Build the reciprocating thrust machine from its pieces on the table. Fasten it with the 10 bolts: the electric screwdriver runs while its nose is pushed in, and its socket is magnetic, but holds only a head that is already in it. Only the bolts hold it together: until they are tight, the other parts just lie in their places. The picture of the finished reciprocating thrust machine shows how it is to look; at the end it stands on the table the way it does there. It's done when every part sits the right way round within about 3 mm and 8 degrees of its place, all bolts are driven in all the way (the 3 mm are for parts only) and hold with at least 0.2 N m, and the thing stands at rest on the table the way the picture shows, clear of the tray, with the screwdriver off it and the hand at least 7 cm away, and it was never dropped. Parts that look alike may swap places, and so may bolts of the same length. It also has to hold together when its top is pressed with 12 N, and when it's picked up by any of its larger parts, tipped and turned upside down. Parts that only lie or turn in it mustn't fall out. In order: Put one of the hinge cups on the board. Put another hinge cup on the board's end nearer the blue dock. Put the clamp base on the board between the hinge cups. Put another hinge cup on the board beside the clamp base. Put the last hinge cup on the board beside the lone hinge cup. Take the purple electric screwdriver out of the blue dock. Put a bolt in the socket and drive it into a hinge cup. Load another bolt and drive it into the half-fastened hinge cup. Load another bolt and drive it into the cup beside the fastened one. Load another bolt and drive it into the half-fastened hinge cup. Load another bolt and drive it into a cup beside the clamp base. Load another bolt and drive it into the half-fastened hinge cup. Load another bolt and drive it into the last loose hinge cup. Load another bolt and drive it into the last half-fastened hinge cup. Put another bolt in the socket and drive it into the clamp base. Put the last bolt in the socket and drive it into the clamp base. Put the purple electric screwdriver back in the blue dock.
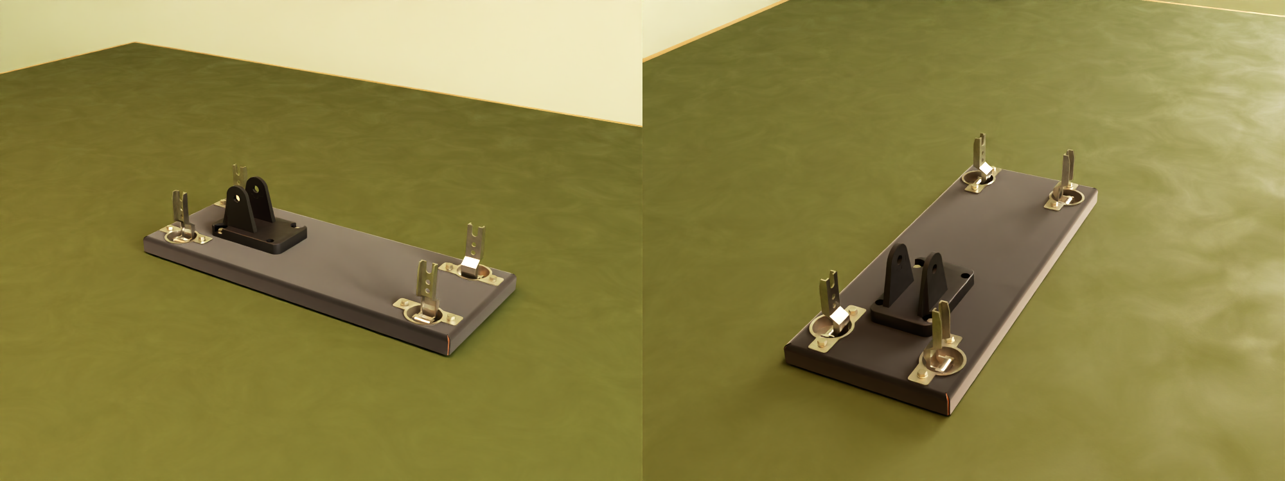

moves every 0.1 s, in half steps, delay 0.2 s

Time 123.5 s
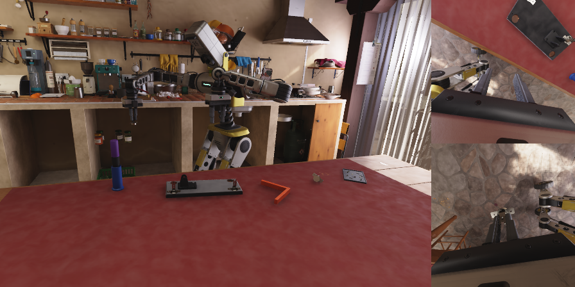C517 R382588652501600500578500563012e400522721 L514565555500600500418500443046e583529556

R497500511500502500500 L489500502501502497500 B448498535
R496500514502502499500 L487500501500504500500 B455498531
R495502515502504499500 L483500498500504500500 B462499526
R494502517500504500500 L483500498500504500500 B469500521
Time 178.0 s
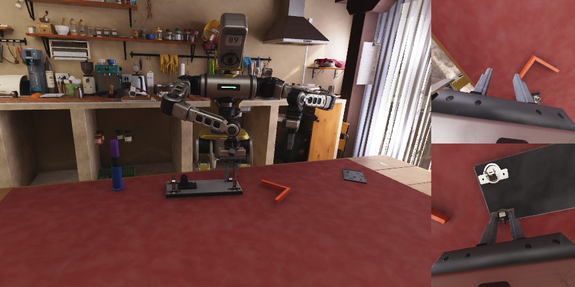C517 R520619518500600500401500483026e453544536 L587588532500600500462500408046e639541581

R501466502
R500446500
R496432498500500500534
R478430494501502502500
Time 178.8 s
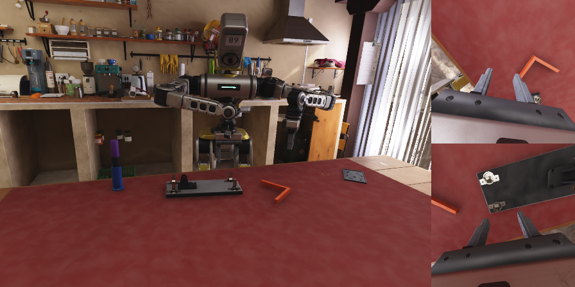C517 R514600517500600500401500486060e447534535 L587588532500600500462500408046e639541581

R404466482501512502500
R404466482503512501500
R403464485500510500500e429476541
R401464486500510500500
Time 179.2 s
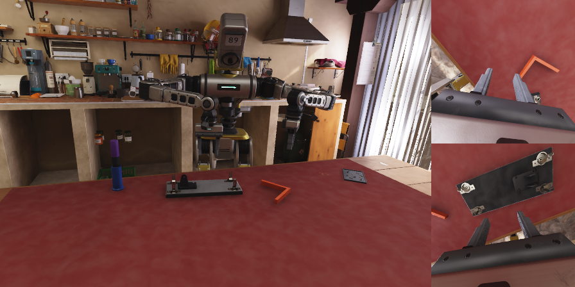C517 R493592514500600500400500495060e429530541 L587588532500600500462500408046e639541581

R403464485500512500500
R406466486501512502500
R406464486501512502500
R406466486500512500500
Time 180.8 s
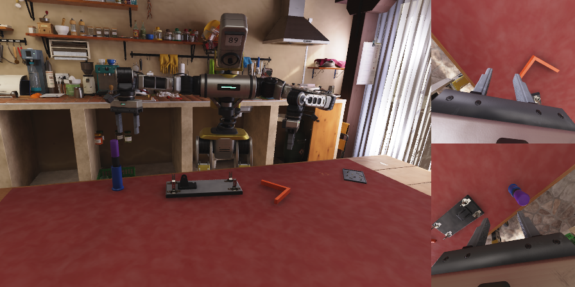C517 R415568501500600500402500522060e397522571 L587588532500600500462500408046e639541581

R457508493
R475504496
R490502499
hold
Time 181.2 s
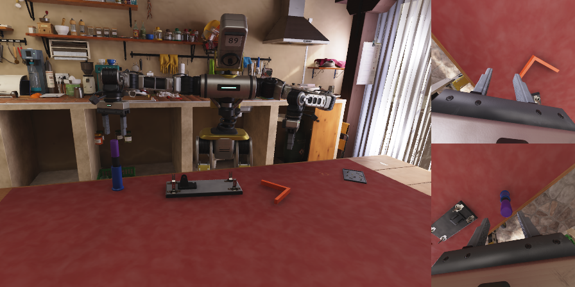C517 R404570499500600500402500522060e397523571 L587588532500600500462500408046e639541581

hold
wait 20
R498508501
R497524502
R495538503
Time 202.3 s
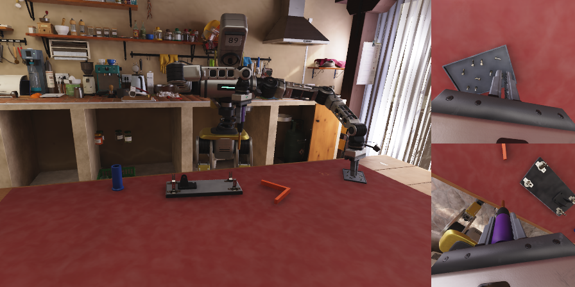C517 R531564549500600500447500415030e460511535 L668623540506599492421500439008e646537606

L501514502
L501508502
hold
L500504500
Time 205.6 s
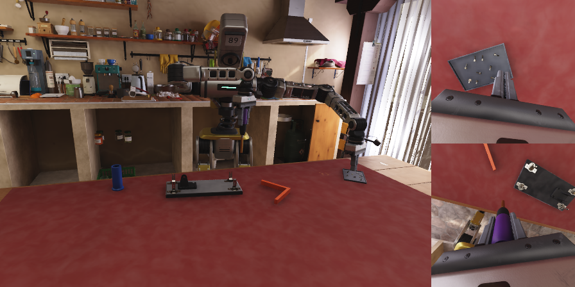C517 R534565537500600501428500430030e461512535 L666614539504600492422498437002e647534609

R522508482 L393494488513486534500
R515506494498502501500 L390496490515486533500e497510474
L391496492514486531500
L390494490514486531500
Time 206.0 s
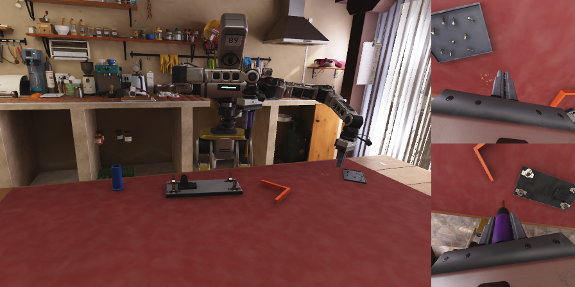C517 R538567530500600501421500438030e466513535 L644611537482598500431487429002e647535607

L388496491516488532500
L387494489516488532500
L389494488516488532500
L392494489518488531500e488522463
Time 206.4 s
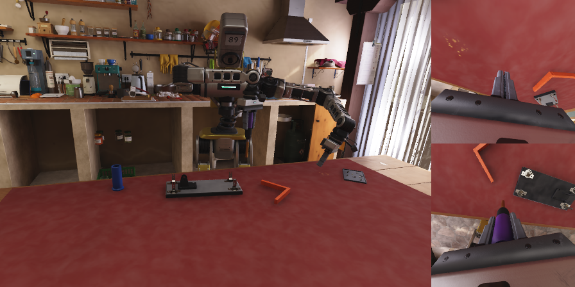C517 R538567530500600500421500439030e466513535 L620609535459591508442481421002e645538601

L394496490521488532500
L396496489520488530500
L395498492520490530500
L394494490520490530500
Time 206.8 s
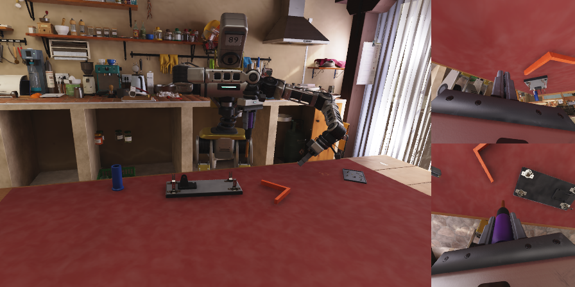C517 R538567530500600500421500439030e466513535 L597608533438577516454481413002e643543593

L394494490522490529500
L396492489523492528500e472534461
L399490490523494528500
L400488487523494528500
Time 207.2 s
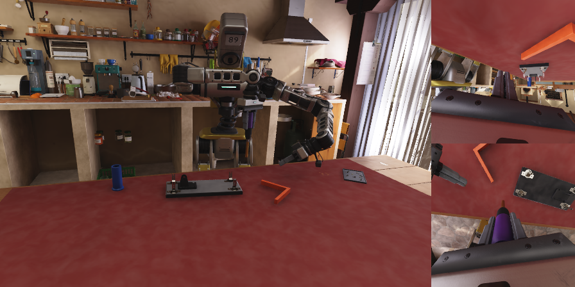C517 R538567530500600500421500439030e466513535 L573607531422558522464487407002e638552585

L402490488523494528500
L415494494518496522500
L433500500514496515500
L449504504507498508500
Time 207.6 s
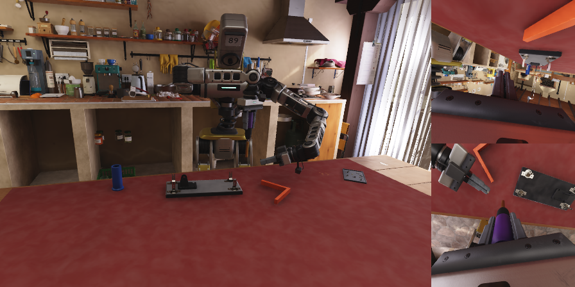C517 R538567530500600500421500439030e466513535 L552605528411537528469497405002e629560577

L462508506502500503500
L480506505
hold
hold
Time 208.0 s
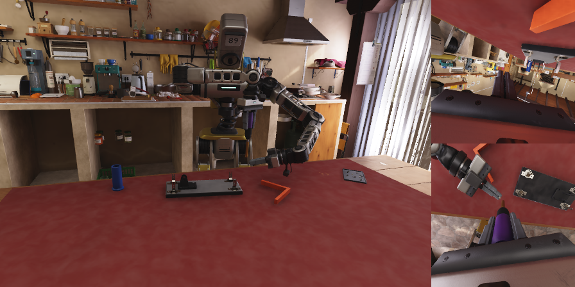C517 R538567530500600500421500439030e466513535 L542606529409531528470500405002e624565574

hold
hold
L500500500
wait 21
R500498500500488500500
R501498502502466499500
R501498502502446499500
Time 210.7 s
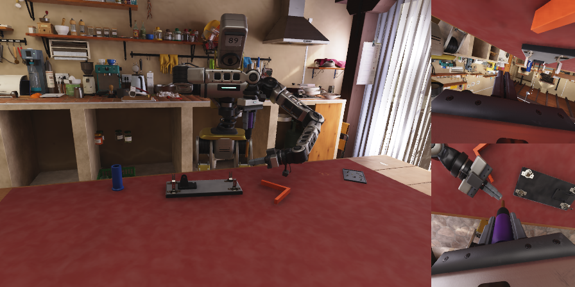C517 R538567530500600500422500438030e466513535 L542606529409531528470500404002e624566574

R500498500500432500500
R500498500500424500500
R501498502500420500500
R501498502500420500500
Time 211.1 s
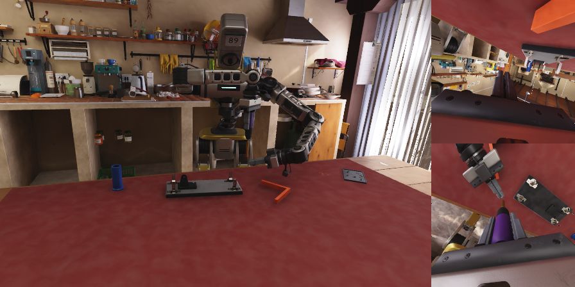C517 R538567530500600500449500414030e466514535 L542606529409531528470500404002e624566574

R501498502500420500500
R500500500500420500500
R498500501500422500500
R499498503500430500500
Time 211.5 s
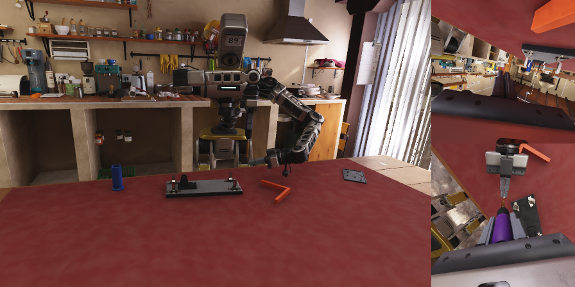C517 R539566531500600500507500400030e467516535 L542606529409531528470500404002e624566574

R500498500500442500500
R500498500500462500500
R500498500500484500500
hold
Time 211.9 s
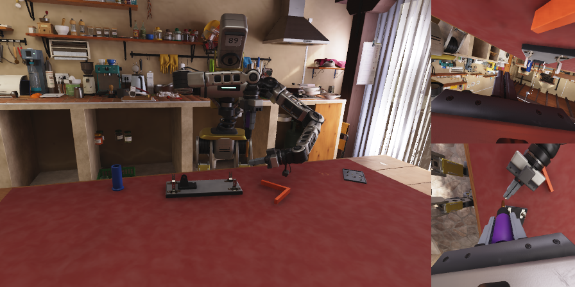C517 R538567531500600500556500417030e467518534 L542606529409531528470500404002e624566574

hold
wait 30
R503500498
R510502494
R516504491
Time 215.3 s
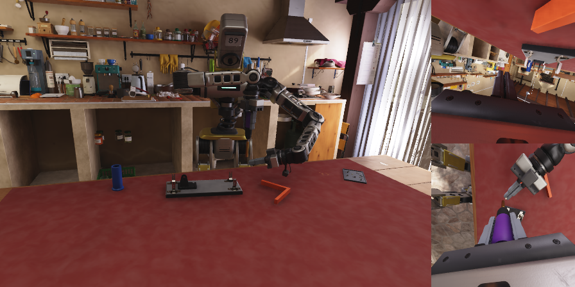C517 R538567531500600500561500421030e467518534 L542606529409531528470500404002e624566574

R514506492
R510506497
R503506498
R500506500500516500500
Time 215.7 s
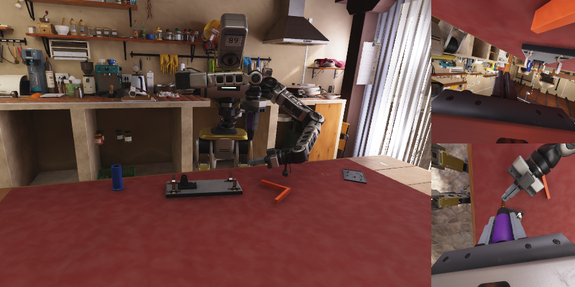C517 R541568529500600500561500421030e469519534 L542606529409531528470500404002e624566574

R500506500500556500500
R500504500500590500500
R498502501500602500500
R499502503499604498500e497486502
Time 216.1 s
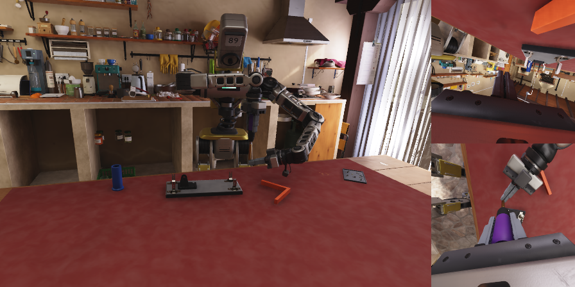C517 R542569529500600500537500407030e470519535 L542606529409531528470500404002e624566574

R500502500500604500500 Le501494497
R500502500500604500500
R500502500500604500500
R500500500500584500500
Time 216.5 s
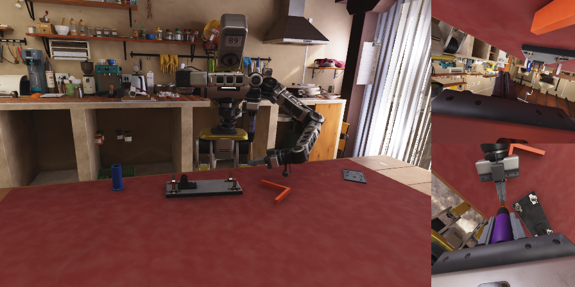C517 R541569529500600501470501405030e470516535 L542606529409531528470500405001e624565574

R500498500500534500500
R500500500500496500500
R500500500500490500500
hold
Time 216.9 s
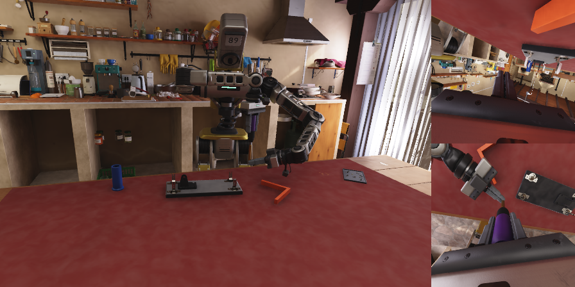C517 R542570529500600501424501435030e469515535 L542606529409531528470500404001e624565574

hold
hold
hold
hold
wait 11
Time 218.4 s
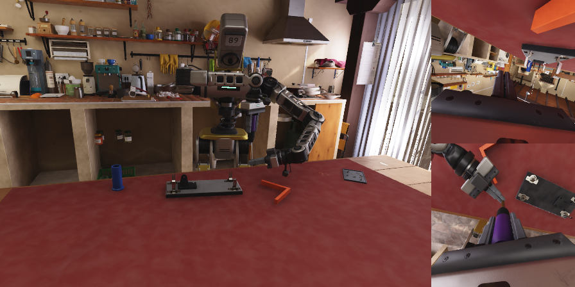C517 R542570529500600501427501431030e469515535 L542606529409531528470500404001e624565574

hold
hold
hold
hold
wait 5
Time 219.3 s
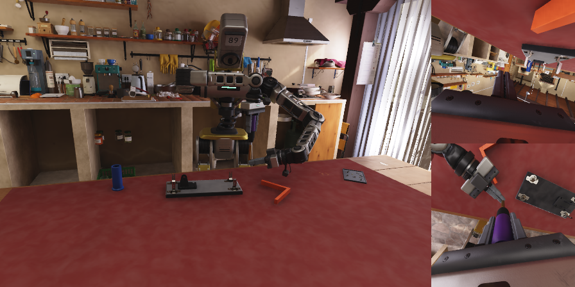C517 R542570529500600501427501431030e469515535 L542606529409531528470500404001e624565574

hold
hold
hold
hold
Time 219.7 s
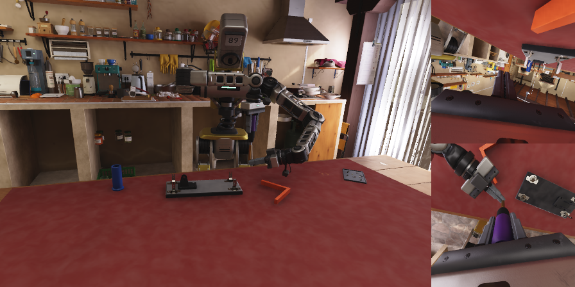C517 R542570529500600501427501431030e469515535 L542606529409531528470500404001e624565574

hold
hold
hold
L500500500500500500514
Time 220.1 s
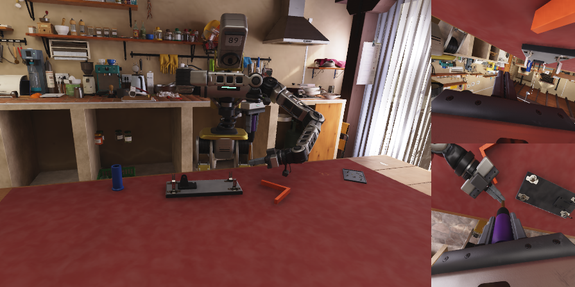C517 R542570529500600501427501431030e469515535 L542606529409531528470500404001e624565574

L500500500500500500507
hold
hold
hold
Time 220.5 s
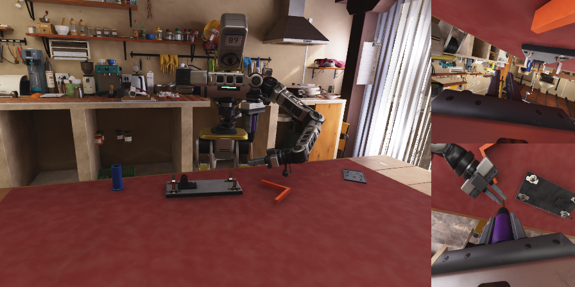C517 R542570529500600501427501431030e469515535 L542606529409531528470500404006e624565574

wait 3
R499492498500496500500 L508500498
R496480493500490500500 L526500494
R487480482500478500500 L550500494501498495500
R475494468500454500500 L574502501505496485500
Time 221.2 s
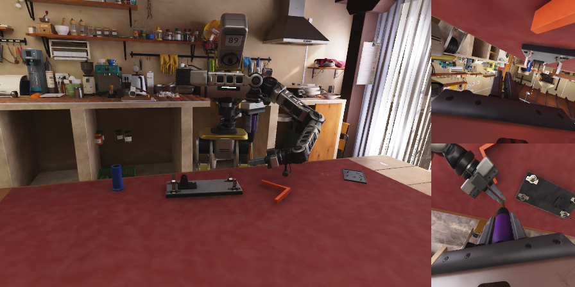C517 R541569529500600501429500430030e469514535 L543606529409531528470500404006e624565574

R467506455500436500500 L594504510511496475500
R463508448500430500500 L602506519514494469500
R463508448500430500500 L604510523514492464500
R463508448499430498500 L604510523515490461500e538450533
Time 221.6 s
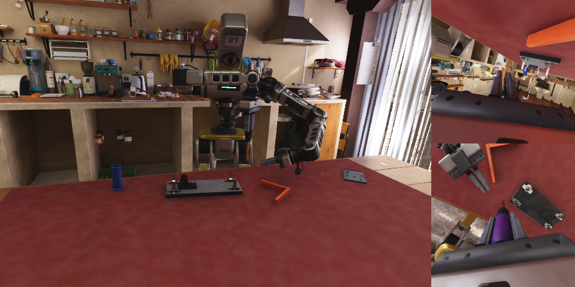C517 R537568522500600501453501412030e466516535 L557606529412539528473507404006e630560577

R463508448499430498500 L604510523515488461500
R462506446498428501500 L606508524513486462500
R463508448498428501500 L607506525511486463500
R464510449500430500500 L607506525509486464500
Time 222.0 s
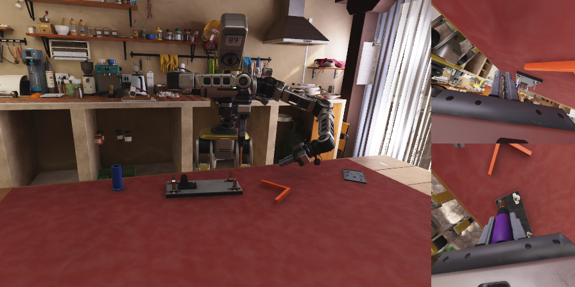C517 R528570511501600500504500400030e460519534 L580608534424559526485523404006e638550585

R467520455500440500500 L606506526508484463500
R475540468500456500500 L606504526508482463500
R485552483500474500500 L605504525507482464500
R494548494 L604504523507480464500
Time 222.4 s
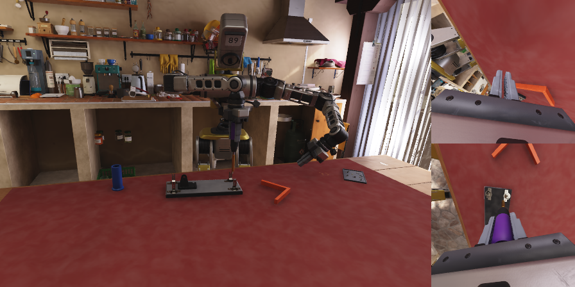C517 R520573500501600500552500415030e457522534 L604610540440576523504532405006e643542594

R500538500 L606504524504480463500
R501532502 L609504524502480464500
R501522502 L611506523500478465500
R500510500 L609506524500476465500
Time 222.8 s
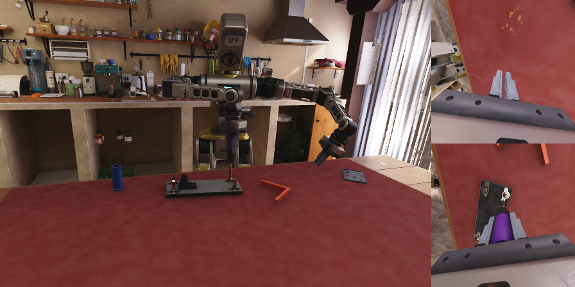C517 R518584498500600500561500421030e456527534 L627611545460589519527532409006e646537602

L607502525498476464500
L607500525496478465500
L605502525494478466500
L598506521493478469500
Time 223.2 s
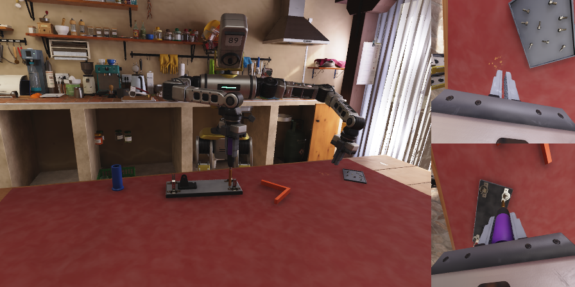C517 R518587498501600500561500421030e456529534 L651612550482597514550522416006e647533609

L583514519494480474500
L557526515496486481500
L533534509498494489500
L515536503499498494500
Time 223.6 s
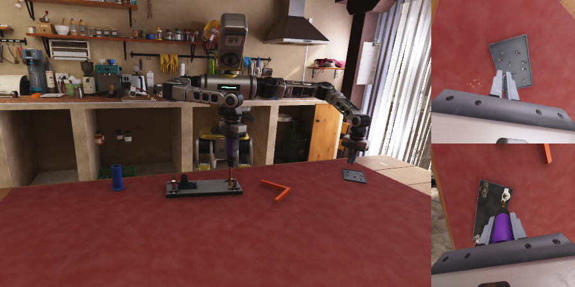C517 R518587498501600500561500421030e456529534 L672613555502600509566505425006e647531612

L505530501
hold
hold
hold
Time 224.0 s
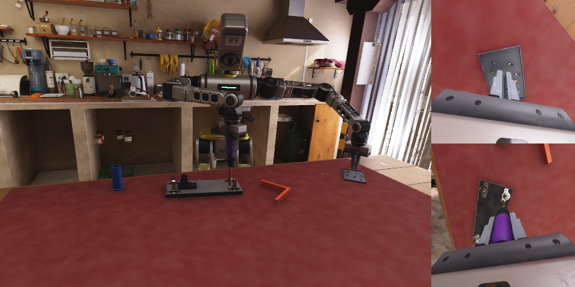C517 R518587498501600500561500421030e456529534 L677621556507599508569501427006e647533611

hold
hold
hold
hold
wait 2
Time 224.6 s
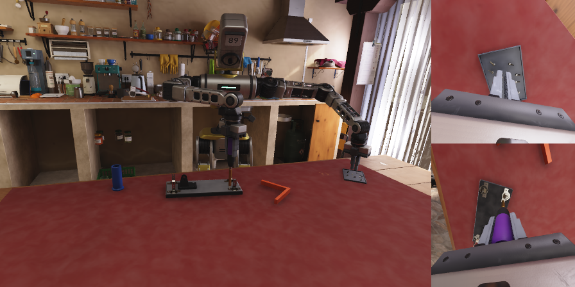C517 R518587498501600500561500421030e456529534 L676621556507599508569500427006e647533611

hold
hold
hold
hold
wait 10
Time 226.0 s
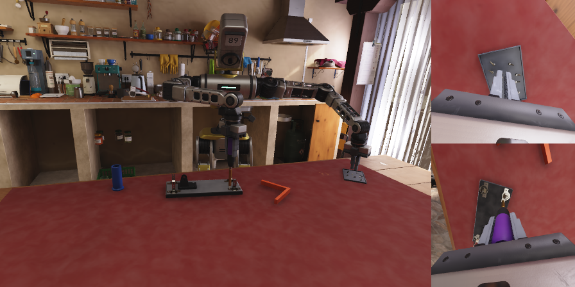C517 R518587498501600500561500421030e456529534 L676621556507599508569500427006e647533611

hold
hold
hold
hold
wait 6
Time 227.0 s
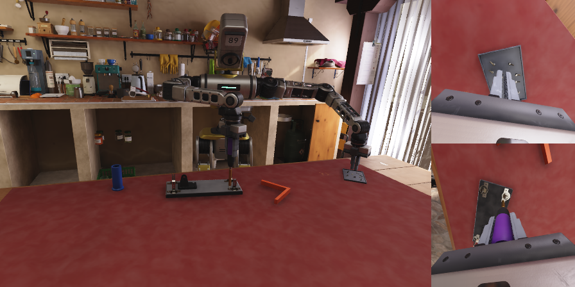C517 R518587498501600500561500421030e456529534 L676621556507599508569500427006e647533611

hold
hold
hold
hold
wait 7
